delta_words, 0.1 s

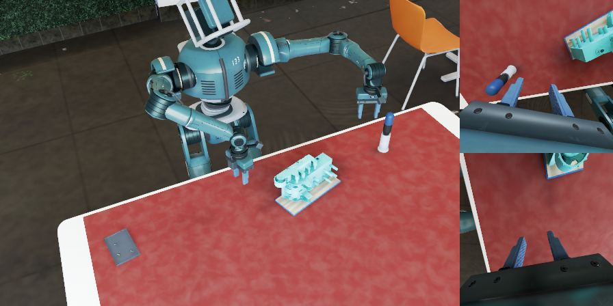R -49 1284 1265, 0 100 0, 62 0 -78, 44. L 476 1195 1497, -1 100 1, -100 -1 6, 53. Base. Camera 1454, -5 67 74, 100 7 0

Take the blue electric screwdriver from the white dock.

R left 50 down 9 near 18 tipaway 0 L right 50 up 2 away 27 ccw 13 open 4 B500500500
